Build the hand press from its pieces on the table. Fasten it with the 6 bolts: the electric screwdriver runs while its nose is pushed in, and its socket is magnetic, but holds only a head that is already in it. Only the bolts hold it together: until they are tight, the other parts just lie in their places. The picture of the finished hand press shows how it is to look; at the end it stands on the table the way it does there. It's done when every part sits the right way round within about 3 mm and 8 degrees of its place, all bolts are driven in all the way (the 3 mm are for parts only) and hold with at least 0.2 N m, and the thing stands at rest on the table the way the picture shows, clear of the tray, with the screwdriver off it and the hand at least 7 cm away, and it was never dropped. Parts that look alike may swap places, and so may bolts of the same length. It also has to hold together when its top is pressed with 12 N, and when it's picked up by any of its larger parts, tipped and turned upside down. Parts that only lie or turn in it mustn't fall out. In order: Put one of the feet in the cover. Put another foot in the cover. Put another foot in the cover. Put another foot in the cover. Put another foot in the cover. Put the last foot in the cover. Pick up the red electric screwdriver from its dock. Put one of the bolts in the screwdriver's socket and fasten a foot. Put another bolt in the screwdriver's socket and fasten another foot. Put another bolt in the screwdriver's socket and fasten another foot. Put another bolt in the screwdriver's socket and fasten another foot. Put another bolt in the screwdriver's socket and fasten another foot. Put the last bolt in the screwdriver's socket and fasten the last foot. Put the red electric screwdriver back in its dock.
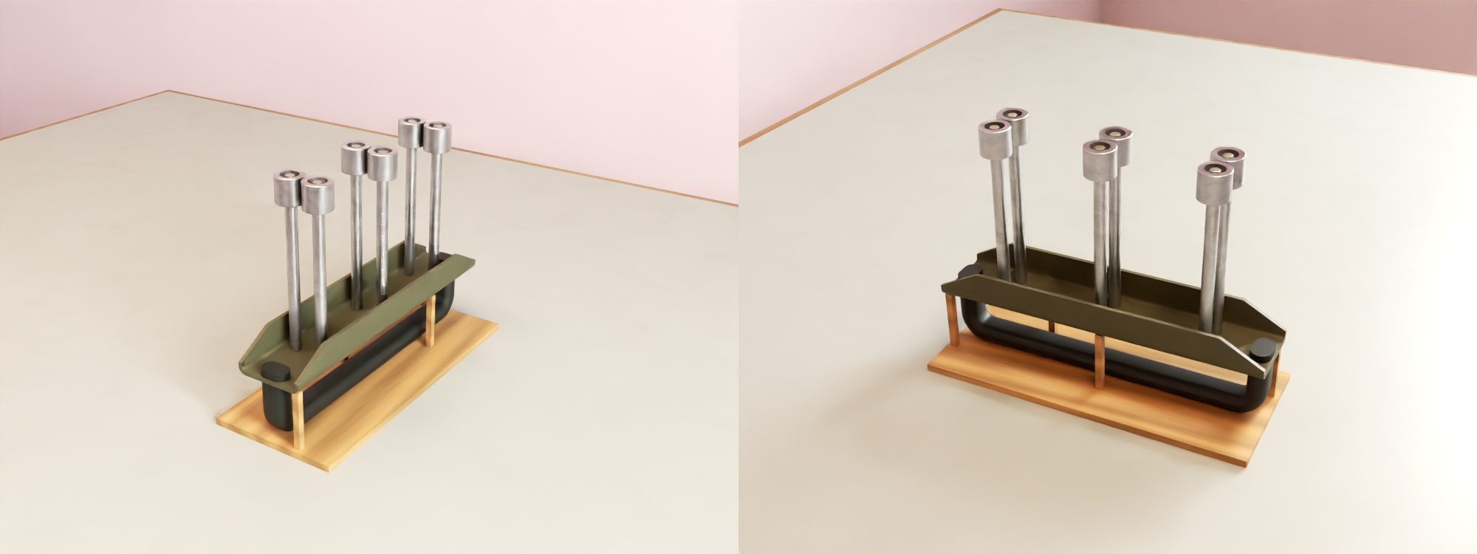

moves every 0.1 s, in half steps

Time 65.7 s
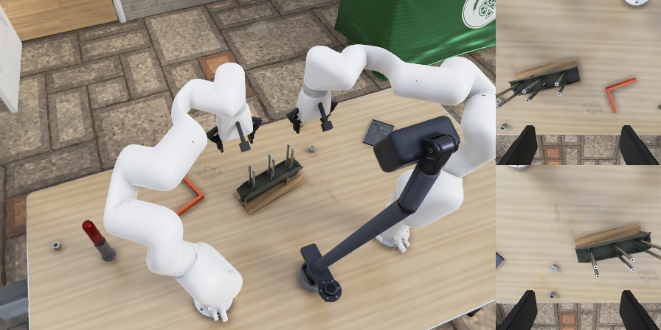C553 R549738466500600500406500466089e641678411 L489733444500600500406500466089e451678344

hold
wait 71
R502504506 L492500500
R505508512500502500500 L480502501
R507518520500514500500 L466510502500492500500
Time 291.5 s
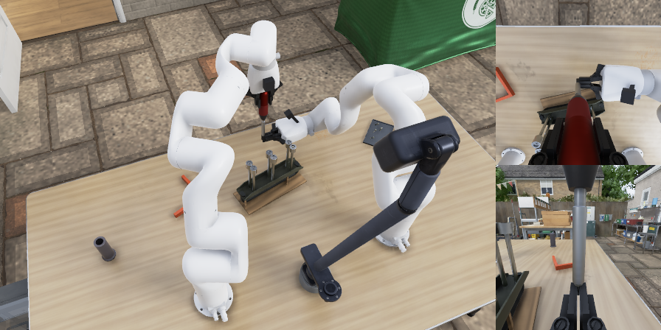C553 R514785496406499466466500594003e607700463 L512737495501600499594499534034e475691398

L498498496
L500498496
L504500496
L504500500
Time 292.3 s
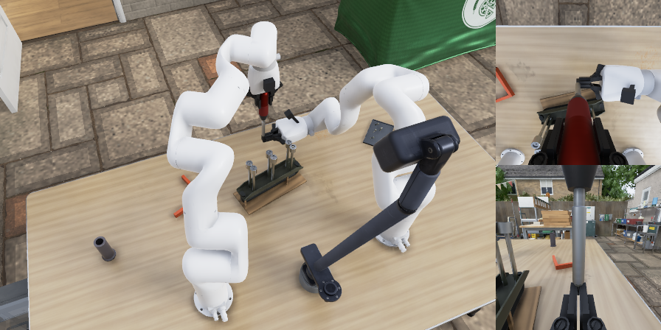C553 R515785496406500466466500594003e607700463 L513738495501600500594499534034e475690397

L500512500
L500514500
hold
hold
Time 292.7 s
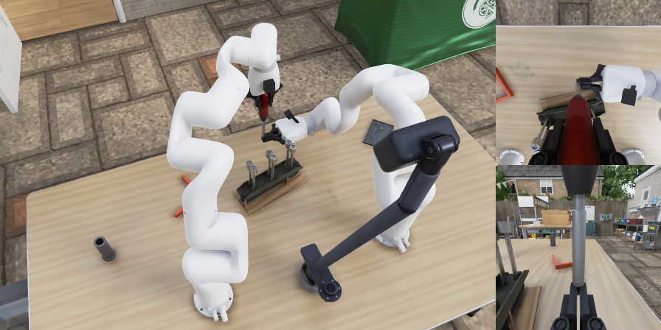C553 R515785496406500466466500594003e607700463 L513739495501600500594499534034e475690397

L500498500
L500494500
hold
hold
hold
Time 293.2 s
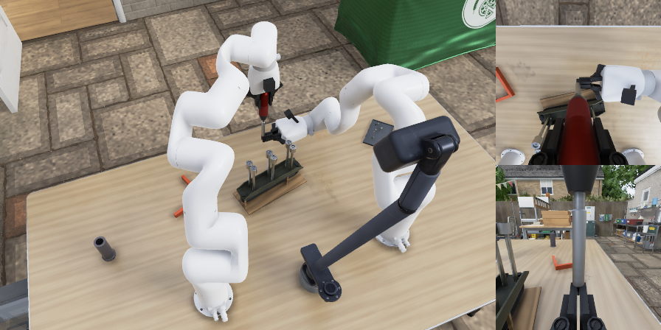C553 R514785496406500466466500594003e607700463 L513738495501600499594500534034e475690397

hold
L500498500
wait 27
R500500500500500500510
hold
hold
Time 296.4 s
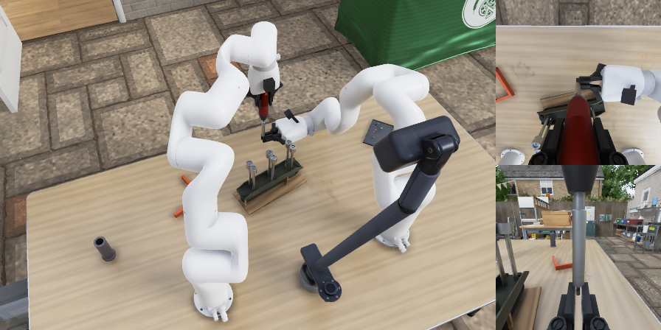C553 R514785496406499466466500594012e607700463 L513738495501600500594500534034e475690397

hold
R502500502 L500498500
R514502505
R524506509 L500494498
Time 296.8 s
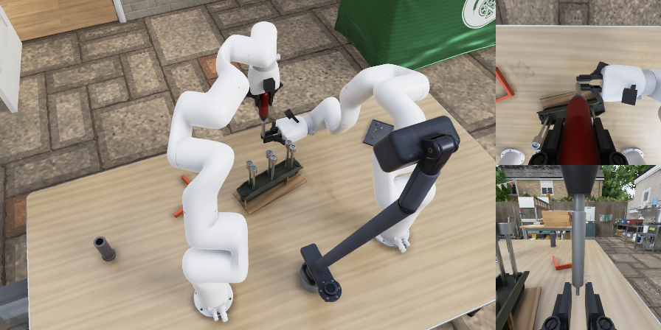C553 R515785496406499466466500594016e607700463 L513738495501600499594499534034e475690397

R533506510 L502482498
R530498509500500498500e504494496 L510464494
R531480511502502496500 L523446477
R532466508504500490500 L538434460
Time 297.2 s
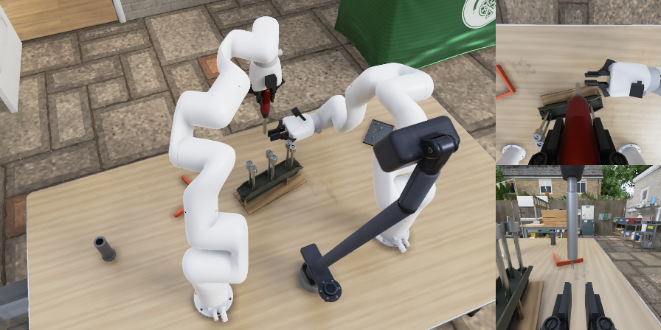C553 R522784498406501466466500594016e609698461 L515732493501600499594499534034e476690397

R551466514509498474500 L553430445
R575474522514500459500 L563440435
R587486526519500447500 L565458435
R593500522521498439495 L555470441
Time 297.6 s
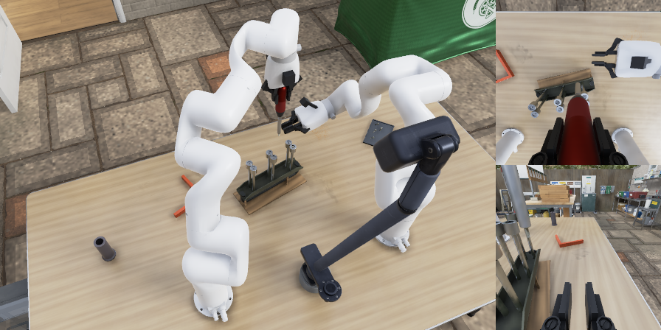C553 R537779502410530468466501594016e613687448 L528719480501600500594499534034e480687392

R589500526521498441500 L544486454
R577508520517502445500 L527496473
R563508519516512451500 L510502490
R557508517514526453500
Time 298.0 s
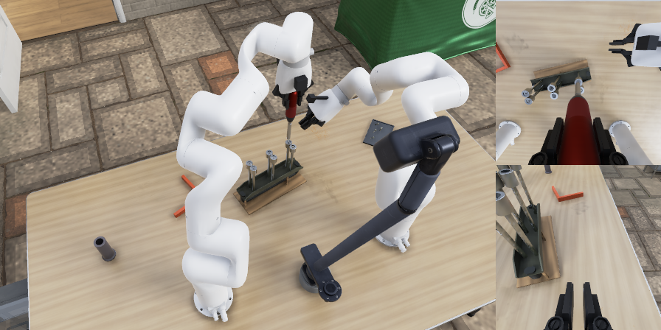C553 R554779507428566477470500595011e616680434 L534718473501600499594500534034e481686389

R565514519509544447500
R571516521505556442500 L500498500
R571516521501562444500
R565514517498564448500
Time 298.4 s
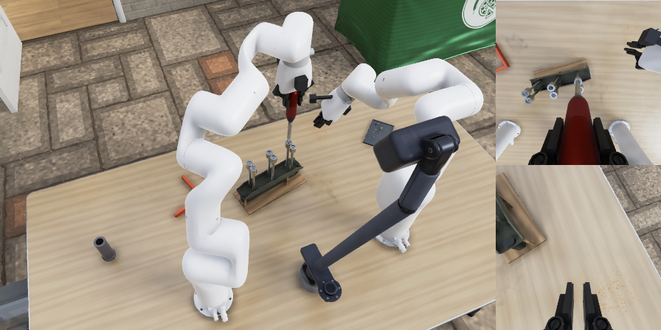C553 R569783512456590502508502600011e619677422 L534717473501600499594499534034e481686388

R563516515490568450500
R561516515484568455500
R563516515478572457500
R565516513474576461500
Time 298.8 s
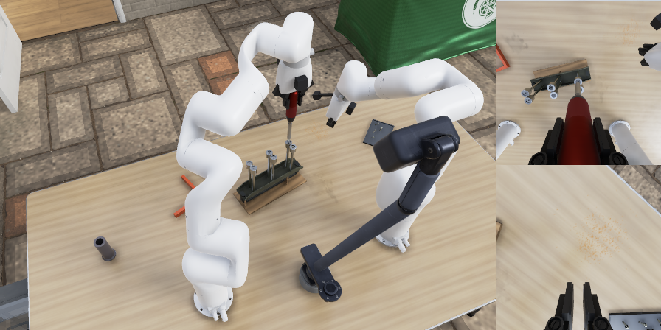C553 R582786515490599504557502582011e619677423 L534717473501600499594500534034e481686388

R567518513470578467500
R569522513469580473500
R563520513471578483500
R561520515473580489500
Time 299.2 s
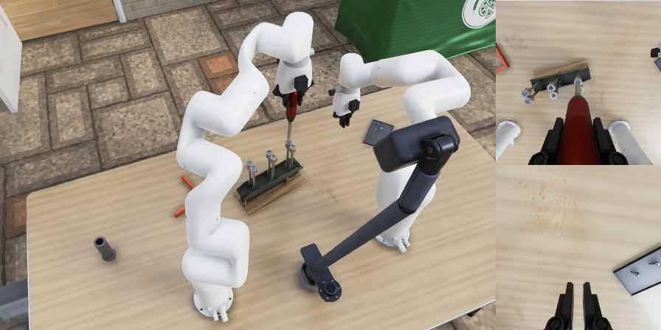C553 R596790518506598483593501536011e616681436 L534717473501600499594499534034e481686388

R565522517482582497500
R565526517492584500500
R573526521498588500500
R573528521500586500500
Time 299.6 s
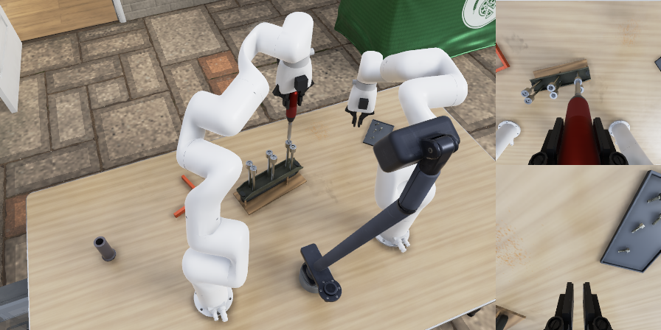C553 R609794521495597474598500481011e618684443 L534717473501600499594499534034e481686388

R575532518500578500500
R573534519500572500500
R559530517502556500500
R547524514502536500500
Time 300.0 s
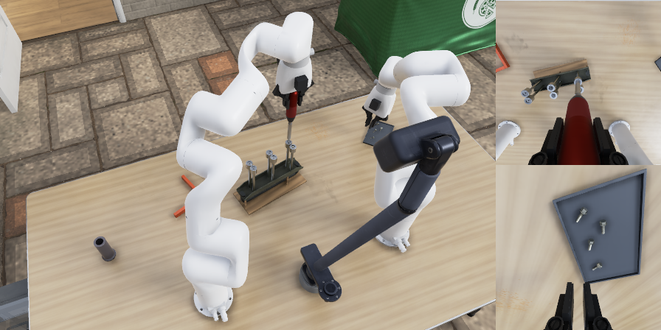C553 R626802526481596481570500428011e621686448 L534717473501600499594499534034e481686388

R530520509502516500500
R524520505500506500500
R512512503
hold
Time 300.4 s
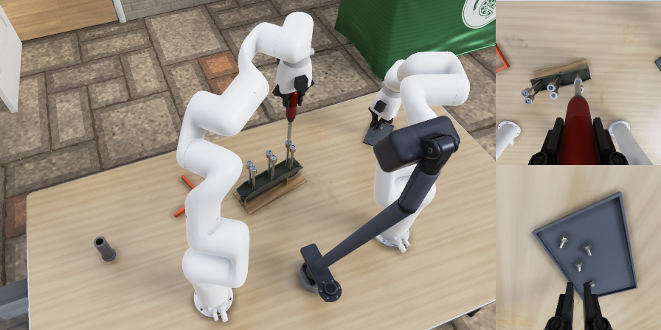C553 R631806527480596483563500423011e622688451 L534717473501600499594499534034e481686388

hold
hold
hold
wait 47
R500502500502498500500 L500500500
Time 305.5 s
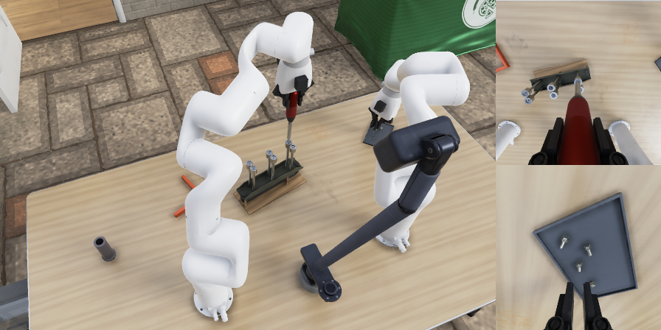C553 R631805528480596483564500423011e622688451 L534717473501600499594499534034e481686388

R500506500504494496500 L500506500
R500510498508490492500 L500512500
R500518496511484487500 L500510500
R504524494515480485500 L500506500
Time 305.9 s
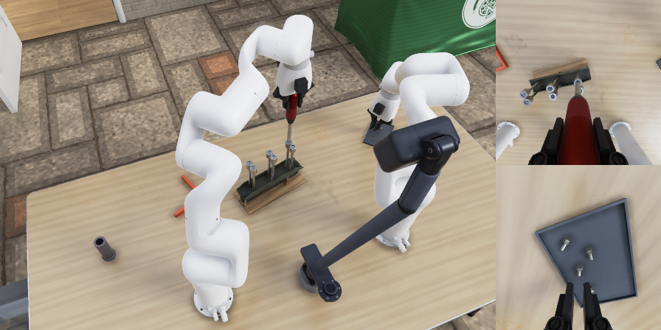C553 R631808527486598487569500428011e621687449 L534720473501600499594500534034e481685388

R500522494511482487500 L500504500
R500514500508490494500 L500504500
R500512500 L500502500
R502510498
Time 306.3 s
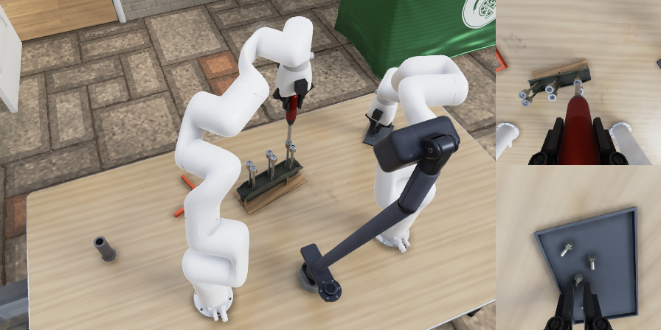C553 R632811527492599492575501434011e620687449 L534721473501600499594499534034e480685387

R498508498
R500506500
hold
hold
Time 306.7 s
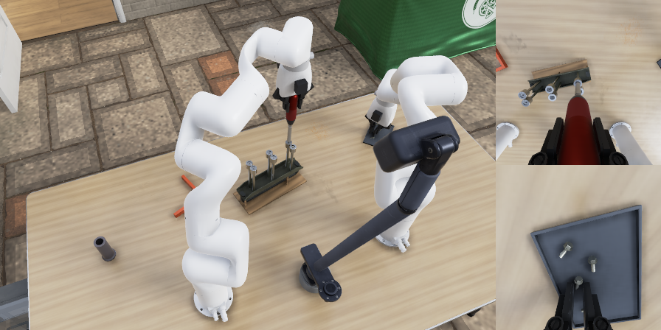C553 R631813527492599492575501434011e620687449 L534721473501600499594499534034e480685387

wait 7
R500500500500500498489
hold
hold
hold
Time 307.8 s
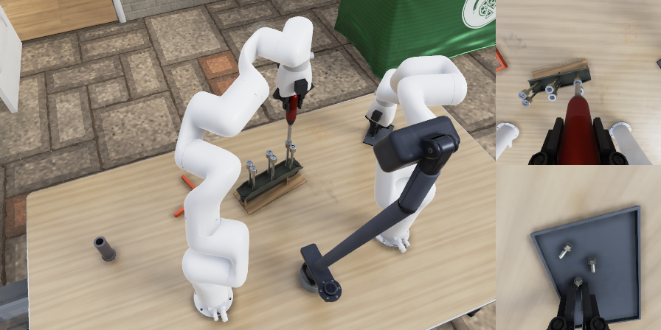C553 R631813527493599492575500434004e620687449 L534721473501600499594499534034e480685387

hold
R500500500
hold
hold
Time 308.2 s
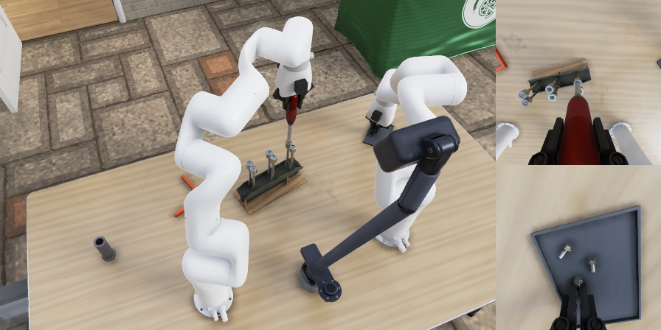C553 R631813527493599492575500434003e620687449 L534721473501600499594499534034e480685387

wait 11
L500500500
L500506500
L500510500
L500512500
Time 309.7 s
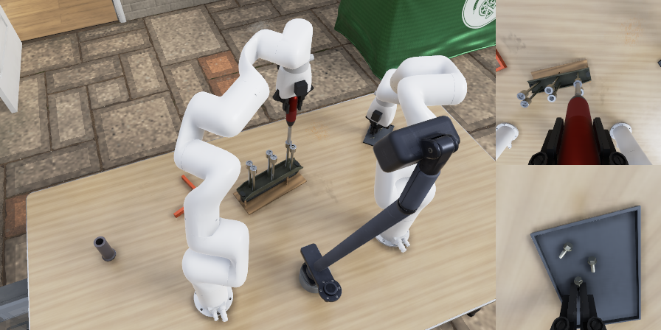C553 R631813527493599492575500434003e620687449 L534722473501600499594500534034e480685387

L500512498
L500516500
L500514500
L500514500
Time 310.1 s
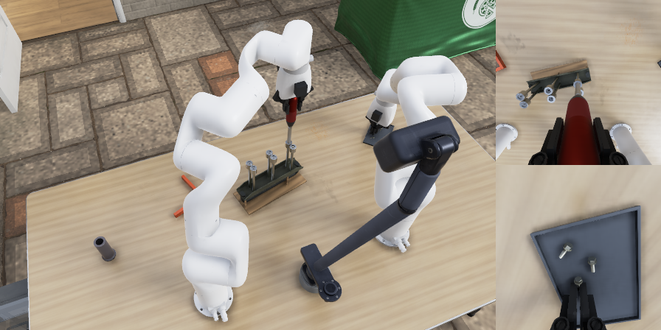C553 R631813527493599492575500434003e620687449 L534723473501600500594499534034e480684386

L500516500
L500516500
L500516500
L500516500
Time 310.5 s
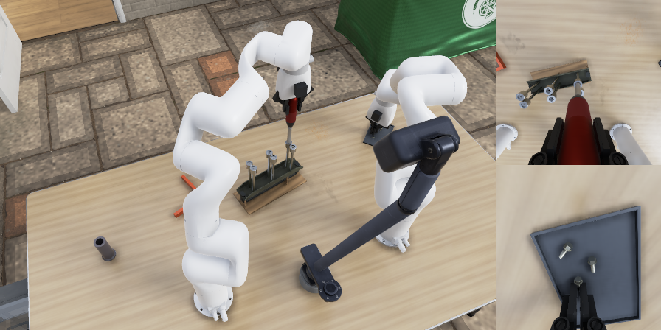C553 R631813527493599492575500434003e620687449 L534723473501600500594499534034e480684386

L500518500
hold
hold
L500518502
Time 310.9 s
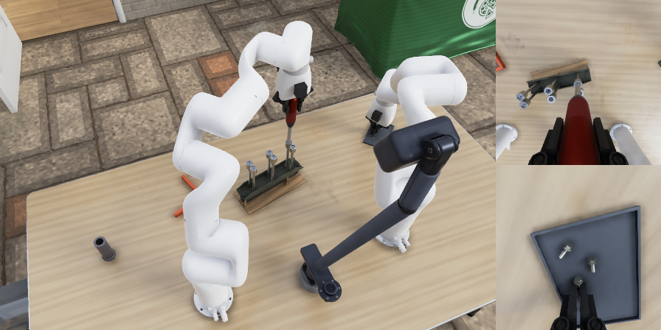C553 R631813527493599492575500434003e620687449 L534724473501600500594499534034e480684386

hold
L500518500
L500518500
hold
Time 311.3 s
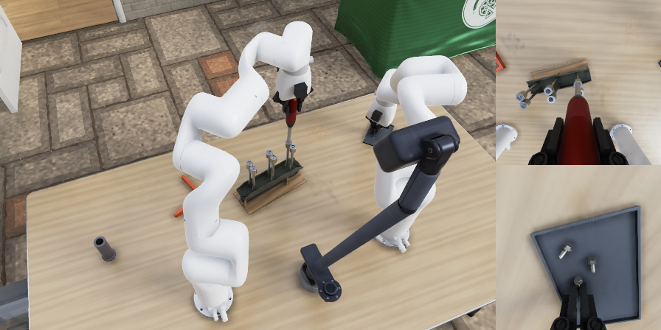C553 R631813527493599492575500434003e620687449 L534724473501600500594499534034e480684386

hold
L500518500
L500518500
hold
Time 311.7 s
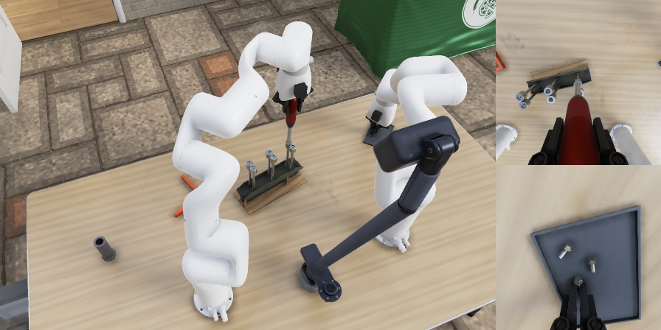C553 R631813527493599492575500434003e620687449 L534724473501600500594499534034e479684385

L500518500
L500518500
L500520500
hold
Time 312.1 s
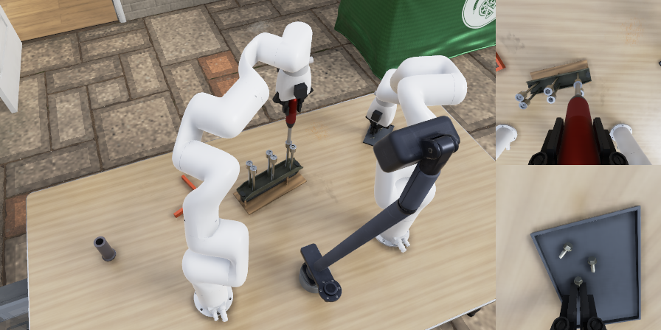C553 R631813527493599492575500434003e620687449 L534724473501600500594499534034e479684385

hold
hold
hold
hold
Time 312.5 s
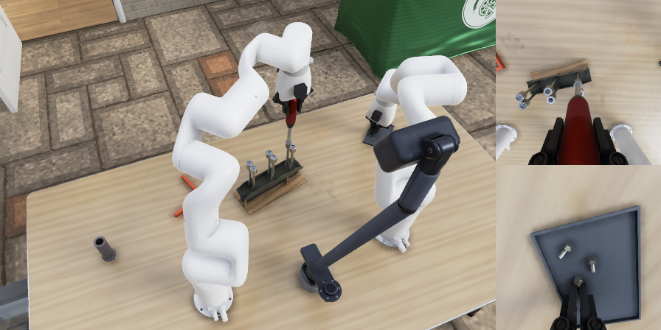C553 R631813527493599492575500434003e620687449 L534725473501600500594499534034e479684385

hold
L500518500
hold
hold
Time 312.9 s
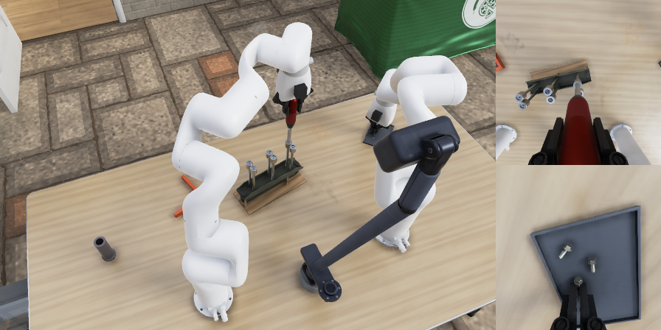C553 R631813527493599492575500434003e620687449 L534725473501600500594499534034e479684385

hold
hold
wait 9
R500494500 L500512502
R500482500 L500498500
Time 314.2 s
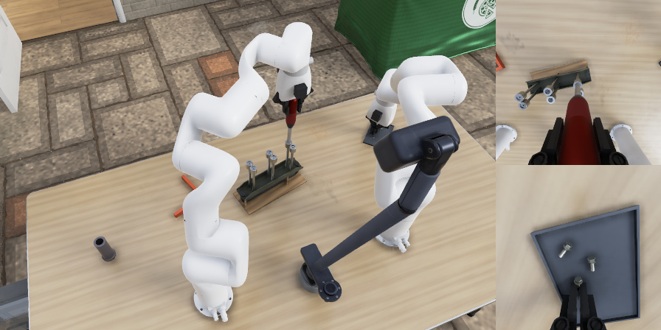C553 R631812526493599492575500434003e620687449 L534724473501600499594499534034e479684385

R492470498500498500500 L498482502
R480466495500492500500 L496468502
R461466490498480500500 L483462515
R449462486500466500500 L464476536
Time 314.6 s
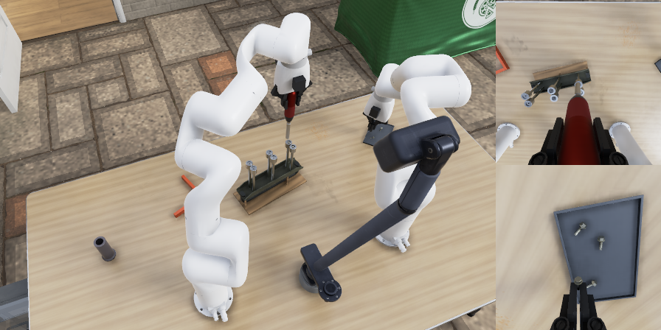C553 R626804525494599491582500442003e620684444 L532718475501600500594499534034e480685388

R433458485500446500500 L441510557
R423458482498428500500 L429524565
R415458480498416500500 L433534565
R417462480500414500500 L443552559
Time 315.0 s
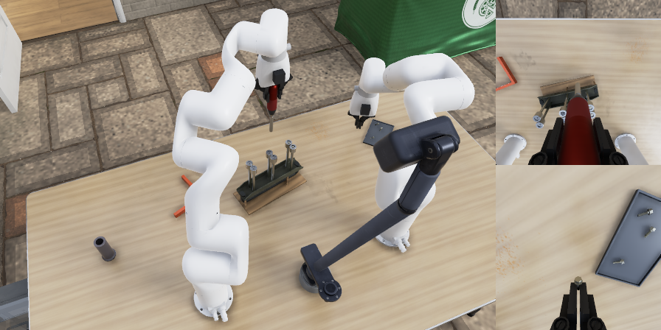C553 R609795521499599490600500494003e618681436 L518725489501600499594499534034e478689395

R421468480500412500500 L458558542
R421470480498412500500 L477544523
R423472482498414500500 L494522506
R423472484500414500500
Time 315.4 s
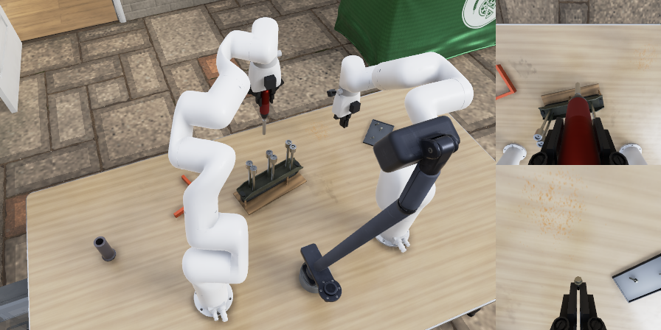C553 R594790517505599491587500550003e617679431 L513733493501600499594500534034e476690397

R423474482500414500500 L500498500
R423472484500416500500
R433480485502426504500
R439484485505438512500
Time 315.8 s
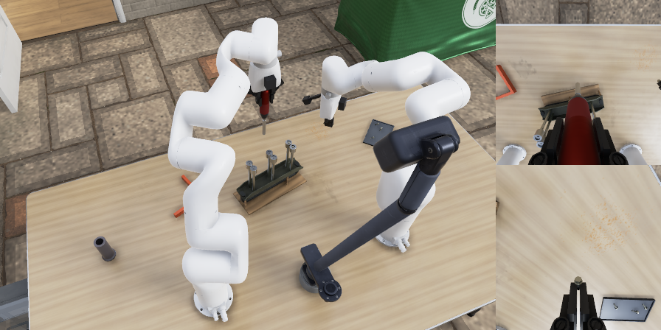C553 R578784513508600496542500591003e615678428 L513734493501600499594499534034e476690396

R437486485505440526500
R429484483506438542500
R425484482503438554500
R423482482497442562500
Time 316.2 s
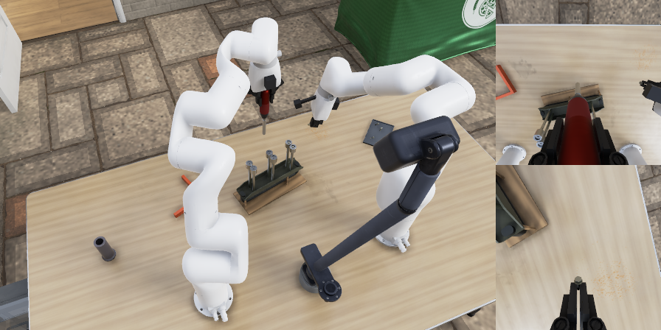C553 R561780509477597496490501599003e617677423 L513733493501600499594499534034e476690396

R427486479491452565500
R435488483487464561500
R437490485483478559500
R429490481479492565500
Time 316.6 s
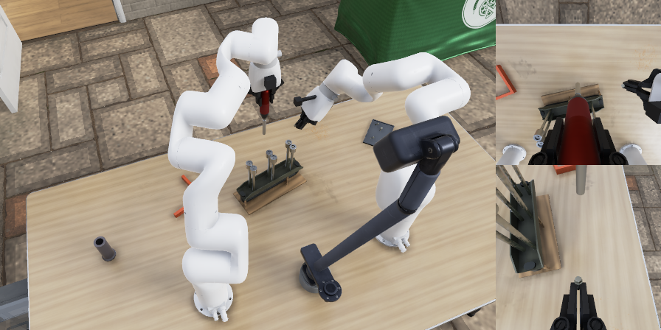C553 R546778504440577478465500594003e615679429 L513733493501600499594499534034e476690396

R419492478473500573500
R411494478470502580500
R409500478472502579500
R409510478474502575500
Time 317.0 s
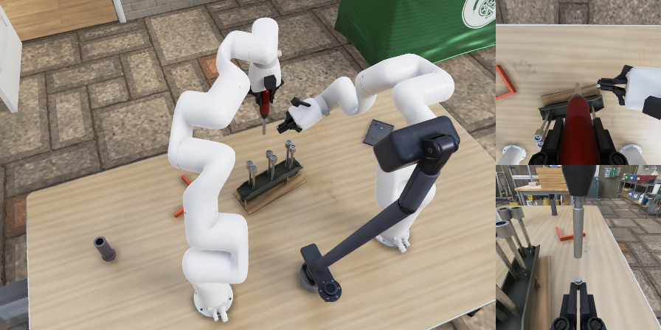C553 R529777499413536467465500594003e613685444 L513733493501600499594499534034e476690396

R423518484477502561500
R445526489484504543500
R466526494491504524500
R478528495494502510500
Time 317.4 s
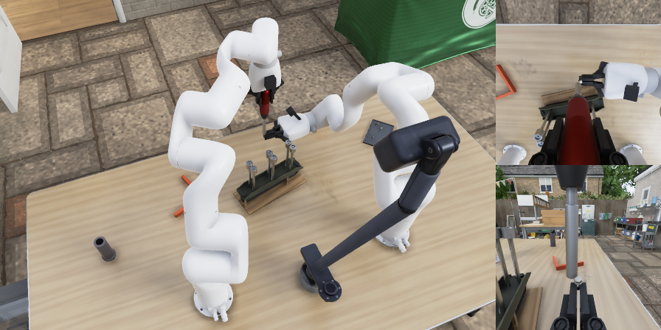C553 R516782496406500466466500594003e609697461 L513733493501600499594500534034e476690396

R486520499498500502506
R494510498
R500504500
hold
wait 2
